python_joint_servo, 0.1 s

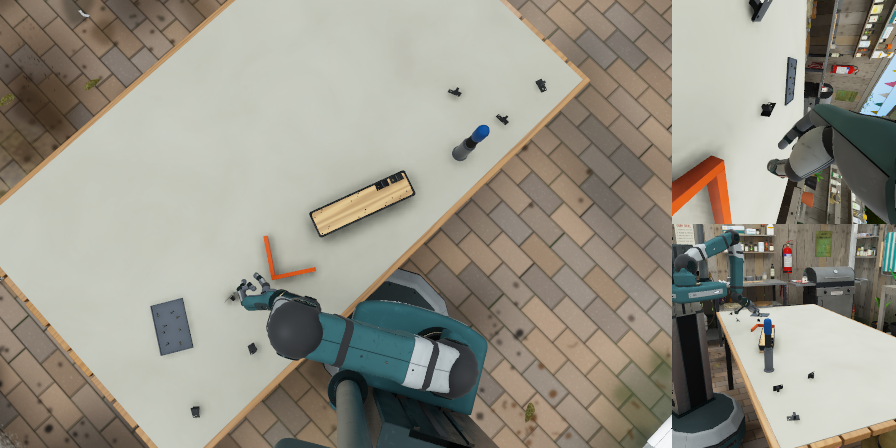R joints -89 58 127 -63 -63, 95 494 71, 55 51 -66, -69 72 -1, 11, tips 15 29 125, 15 65 126, 6 44 74. Torso joints 710. Base. Camera 173 274 1386, 11 3 -99, 28 -96 1
arm.servo_j([-1.546, 1.021, 2.216, -1.097, -1.093])
arm.gripper.move(0.011)
arm.move_thumb(0.015, 0.029, 0.125)
arm.move_index(0.015, 0.065, 0.126)
arm.move_middle(0.006, 0.044, 0.074)
torso.move(0.710)
base.move(0.000, 0.000, 0.000)

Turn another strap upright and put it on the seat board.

arm.servo_j([-1.634, 1.090, 2.157, -1.146, -1.174])
arm.move_thumb(0.015, 0.028, 0.124)
arm.move_index(0.015, 0.066, 0.126)
base.move(0.000, 0.000, 0.001)
